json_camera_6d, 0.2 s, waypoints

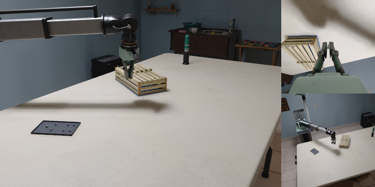R -54 -79 1158, -4 86 50, -90 18 -39, 6. Base. Camera 449, -1 -94 -35
{"arm": {"position": [-0.054, -0.079, 1.158], "rotation": [0.429, 0.470, -0.771, -0.902, 0.182, -0.391], "gripper": 0.006}, "base": [0.000, 0.000, 0.000]}

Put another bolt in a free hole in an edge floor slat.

{"arm": {"position": [-0.014, -0.089, 1.191], "rotation": [0.474, 0.579, -0.663, -0.872, 0.207, -0.443], "gripper": 0.000}, "base": [0.000, 0.000, 0.000]}
